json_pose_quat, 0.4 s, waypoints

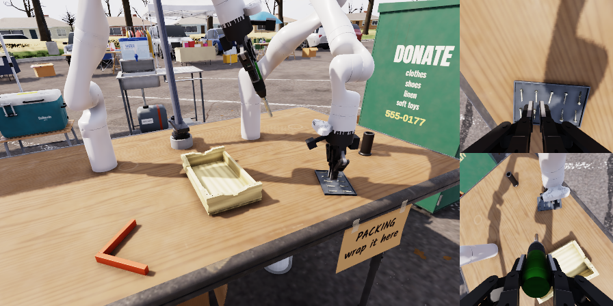R 421 145 363, 0 40 -92, 82 -52 -23, 33. L 577 344 59, 0 -1 -100, -91 42 0, 9. Camera 1073 -218 460, -83 35 -43, 41 91 -4
{"right": {"position": [0.421, 0.145, 0.363], "rotation": [0.183, -0.868, -0.452, -0.093], "gripper": 0.033}, "left": {"position": [0.577, 0.344, 0.059], "rotation": [0.002, 0.538, -0.843, 0.002], "gripper": 0.009}}

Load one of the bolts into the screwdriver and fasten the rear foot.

{"right": {"position": [0.422, 0.145, 0.364], "rotation": [0.184, -0.868, -0.452, -0.093], "gripper": 0.000}, "left": {"position": [0.579, 0.346, 0.044], "rotation": [-0.001, 0.527, -0.850, 0.002]}}
